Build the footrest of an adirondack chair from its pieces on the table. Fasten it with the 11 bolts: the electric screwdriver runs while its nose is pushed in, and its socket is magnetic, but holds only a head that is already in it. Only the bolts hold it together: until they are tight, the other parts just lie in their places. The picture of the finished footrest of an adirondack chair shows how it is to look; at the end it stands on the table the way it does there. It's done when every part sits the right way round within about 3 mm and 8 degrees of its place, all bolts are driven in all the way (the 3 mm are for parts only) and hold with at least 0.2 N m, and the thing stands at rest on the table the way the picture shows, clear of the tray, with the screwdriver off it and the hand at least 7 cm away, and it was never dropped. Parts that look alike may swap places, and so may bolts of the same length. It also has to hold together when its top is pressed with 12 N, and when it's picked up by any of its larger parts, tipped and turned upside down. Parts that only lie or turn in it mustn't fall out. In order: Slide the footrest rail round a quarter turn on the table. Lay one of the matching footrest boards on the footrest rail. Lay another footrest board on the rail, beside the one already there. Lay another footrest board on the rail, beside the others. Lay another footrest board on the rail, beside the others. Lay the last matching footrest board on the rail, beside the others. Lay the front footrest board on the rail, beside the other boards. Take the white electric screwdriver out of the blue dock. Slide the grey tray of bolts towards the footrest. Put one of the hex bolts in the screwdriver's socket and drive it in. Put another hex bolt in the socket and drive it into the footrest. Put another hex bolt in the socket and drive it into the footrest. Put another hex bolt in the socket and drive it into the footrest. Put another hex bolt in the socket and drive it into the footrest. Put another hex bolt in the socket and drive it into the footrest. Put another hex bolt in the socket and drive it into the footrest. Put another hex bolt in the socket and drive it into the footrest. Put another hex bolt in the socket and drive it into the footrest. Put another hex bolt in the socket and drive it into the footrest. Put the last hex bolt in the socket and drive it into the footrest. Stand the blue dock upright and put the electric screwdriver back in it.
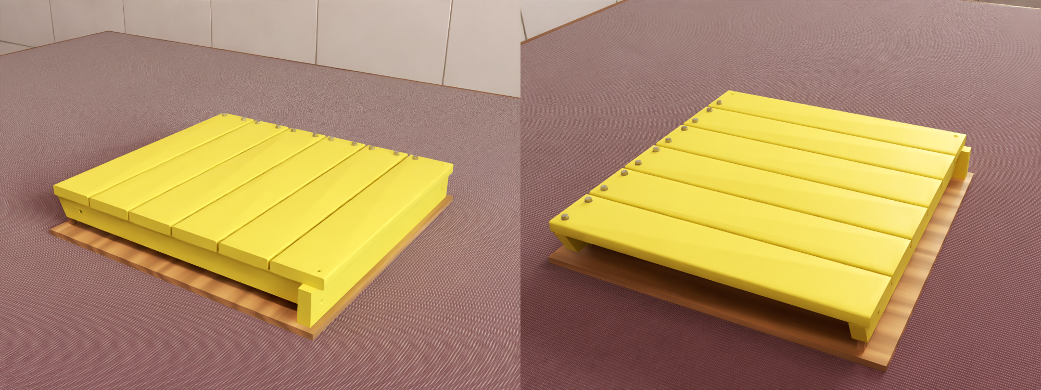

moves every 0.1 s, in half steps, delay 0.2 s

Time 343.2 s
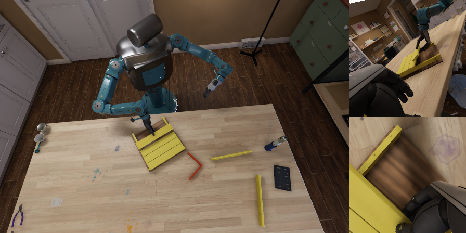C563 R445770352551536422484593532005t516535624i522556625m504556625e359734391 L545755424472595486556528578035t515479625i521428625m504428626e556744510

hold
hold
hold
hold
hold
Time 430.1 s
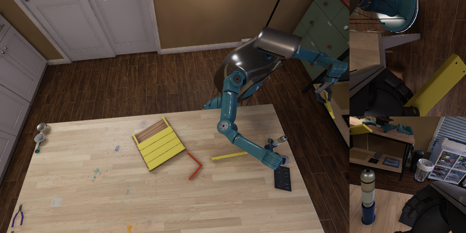C563 R626739304504592539595509470035t515522624i521572625m505572626e563724342 L741744396549554432569428493005t515465624i521444625m504444626e752733482

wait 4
Lt501482494
hold
Li500509497
hold
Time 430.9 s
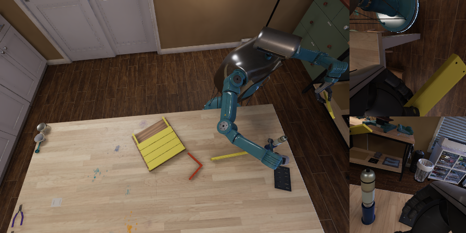C563 R626739304504592539595509470035t515522624i521572625m505572626e563724342 L741744396549554432569428493005t515465624i521444625m504444626e752733482

hold
hold
hold
hold
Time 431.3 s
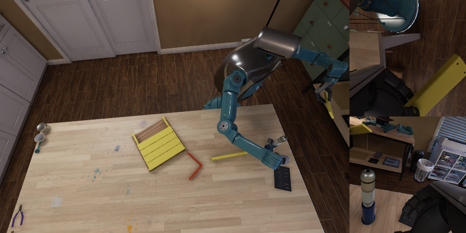C563 R626739304504592539595509470035t515522624i521572625m505572626e563724342 L741744396549554432569428493005t515465625i521444625m504444626e752733482

hold
Lt502481493
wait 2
Li499509496
Lm500511494
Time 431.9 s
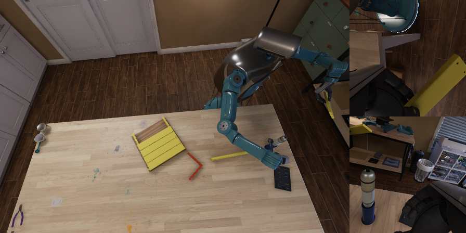C563 R626739304504592539595509470035t515522624i521572625m505572626e563724342 L741744396549554432569428493005t515465624i522444625m504444626e752733482

hold
hold
Lm501510495
hold
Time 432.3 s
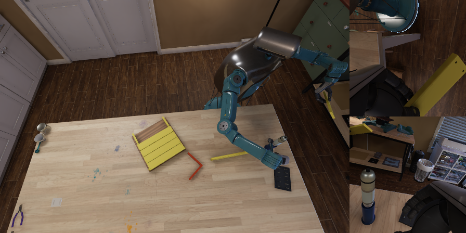C563 R626739304504592539595509470035t515522624i521572625m505572626e563724342 L741744396549554432569428493005t515465624i521444625m504445625e752733482

hold
hold
hold
hold
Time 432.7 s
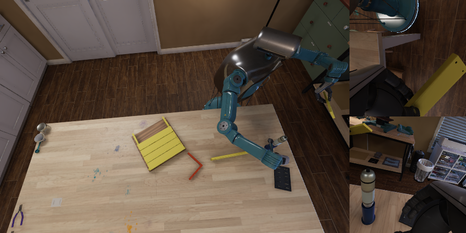C563 R626739304504592539595509470035t515522624i521572625m505572626e563724342 L741744396549554432569428493005t515465624i521444625m504445625e752733482

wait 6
Li499509497
hold
B496497498
B487489495
B475480490
B465472486
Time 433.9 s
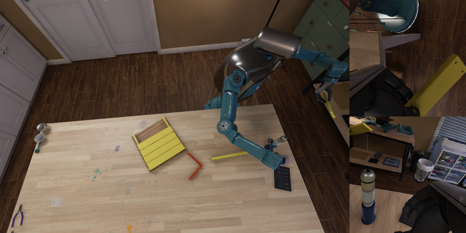C563 R625739304504592539595509469035t515522624i521572625m505572626e560724343 L739745396549555432569428492005t515465624i521444625m504445626e749733482

B458467483
L498498501 B454464482
B454464482
B458467483
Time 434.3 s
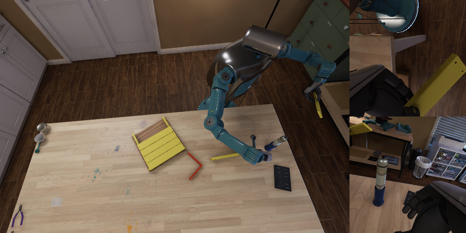C563 R598739310506592539593509465035t515522624i521572625m505572626e532724353 L716744397546554430569428489005t515465624i521444625m504445626e728733482

B465472485
B474479489
B485488493
B495496497
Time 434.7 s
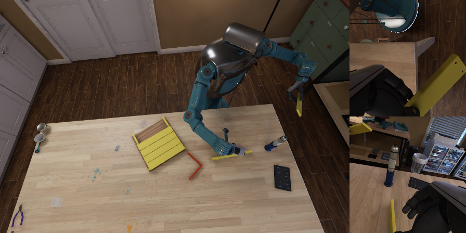C563 R569739319508592539591508461035t515522624i521572625m505572626e508724363 L691744399542554427568428486005t515465624i521444625m504445626e710733484

B499497499
B499493498
B497487496
B494481494
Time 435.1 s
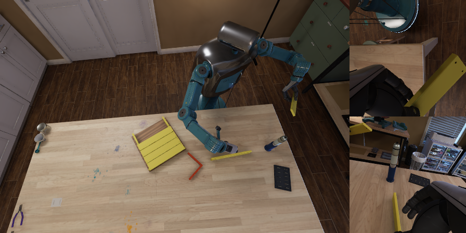C563 R563739319508592539591509460035t515522624i521572625m505572626e504724364 L687744399541554427568428485005t515465624i521444625m504445626e707733483

B493476493
B492472492
Lm501511494 B490468490
B489464489
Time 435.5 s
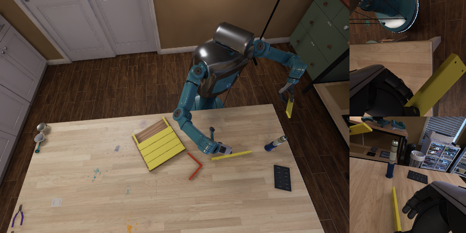C563 R552739318509592538590509458035t515522624i521572625m505572626e492724363 L677744395540554426568428484005t515465624i521444625m504445626e697733478

B488460487
B487456486
B486453485
B485449484
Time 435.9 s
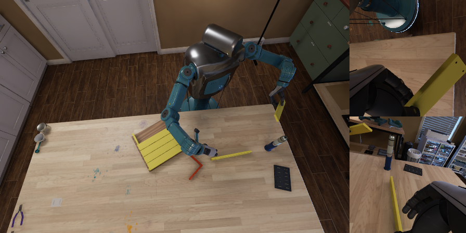C563 R529739316510592538589509455035t515522624i521572625m505572626e469724363 L656744388537554425567428482005t516465625i521444625m506445625e678733470

B484446483
B483443482
B482440481
B481437480
